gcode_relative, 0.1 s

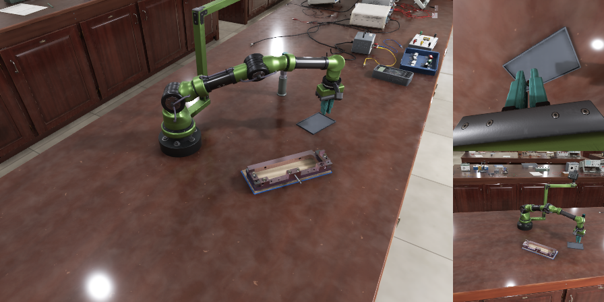R 445 417 836, -3 11 -99, -68 -73 -6, 11. Camera 727 -774 1572, -42 65 -63, 85 53 -2

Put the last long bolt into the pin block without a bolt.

G91 G1 X3.2 Y-5.6 Z3.9 A1.0 B0.8 C-3.9 S0.0
